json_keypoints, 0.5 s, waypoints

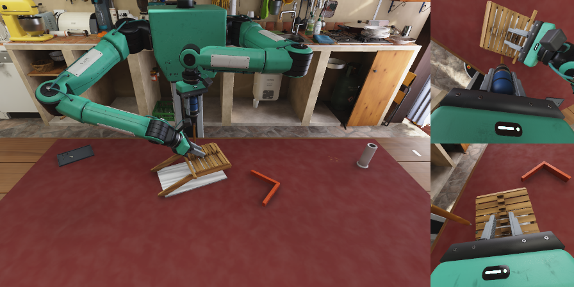R 471 -37 113, -11 74 -67, 99 15 0, 30. L 394 -43 264, 0 -1 -100, 29 -96 1, 36. Base. Camera 1194 -164 700, -77 21 -60, 25 97 1
{"right": {"points": [484.5, -124.9, 193.1, 446.3, -40.3, 113.0, 495.3, -32.9, 112.9]}, "left": {"points": [393.7, -42.3, 384.3, 402.3, -69.8, 264.5, 386.1, -16.4, 264.1]}, "base": [0.0, 0.0, 0.000]}

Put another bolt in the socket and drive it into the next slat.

{"right": {"points": [484.3, -125.4, 176.0, 446.2, -40.8, 96.0, 495.2, -33.4, 95.9]}, "left": {"points": [393.5, -43.4, 383.6, 396.8, -53.7, 263.6, 391.0, -34.6, 263.5]}, "base": [0.0, 0.0, 0.001]}
